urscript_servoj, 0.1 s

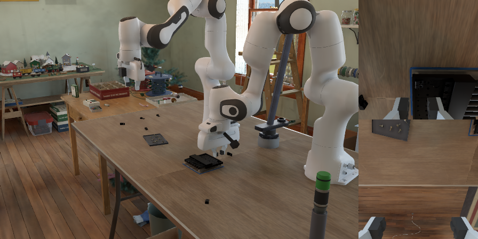R joints 6 -2 5 122 0 60 11, 585 -258 325, 0 0 -100, 0 100 0, 80. L joints 12 17 28 151 -30 17 -18, 346 56 60, 0 0 -100, 100 5 1, 22. Camera 1202 1146 635, -50 -82 -30, -85 52 -2
servoj([0.1048, -0.0316, 0.0858, 2.1264, 0.0032, 1.0469, 0.1884]) # right
rq_move(0) # right
servoj([0.2166, 0.2948, 0.4948, 2.6280, -0.5248, 0.2907, -0.3218]) # left
rq_move(184) # left

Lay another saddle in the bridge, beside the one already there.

servoj([0.1766, 0.2711, 0.5638, 2.6358, -0.4063, 0.3221, -0.3116]) # left
